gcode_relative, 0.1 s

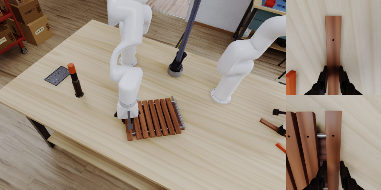R 508 -96 53, 0 1 -100, 58 -82 -1, 31. L 156 687 27, 0 0 -100, -97 26 0, 25. Camera 958 134 887, -59 -21 -78, -42 90 8

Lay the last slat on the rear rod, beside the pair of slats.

T1 G91 G1 X-0.1 Y0.0 Z3.9
T2 G91 G1 X0.0 Y0.0 Z0.0 A0.0 B0.0 C0.0 S0.0
